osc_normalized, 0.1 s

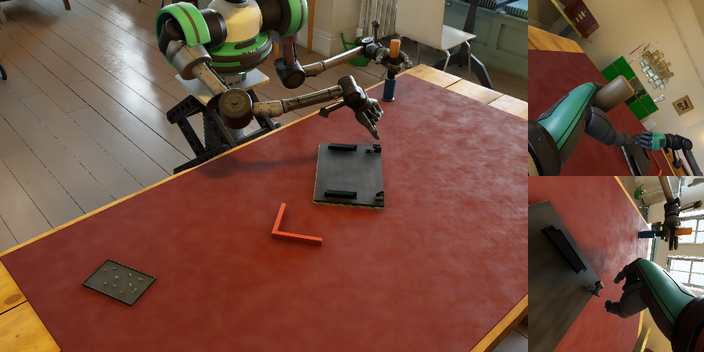R 522 186 841, 52 30 -80, -68 71 -17, 25, tips 15 19 124, 15 74 126, 7 43 74, -10 40 66, -21 39 59. L 342 481 933, 53 -85 7, -85 -53 -3, 85, tips 15 1 125, 24 -97 126, 6 -101 125, -10 -37 71, -22 -36 68. Base. Camera 1408 -1055 1720, -62 54 -58, 66 75 0

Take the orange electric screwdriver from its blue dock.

[0.000, 0.000, 0.000, 0.000, 0.000, 0.000, 0.49, 0.000, 0.000, 0.000, 0.000, 0.000, 0.000, 0.000, 0.000, 0.000, 0.000, 0.000, 0.000, 0.000, 0.000, 0.000, 0.000, 0.000, 0.000, 0.000, 0.000, 0.000, -0.61, 0.000, -0.009, 0.000, 0.000, 0.000, 0.000, 0.000, 0.007, 0.000, 0.000, 0.000, 0.000, 0.000, 0.000, 0.000, 0.000, 0.000, 0.000]
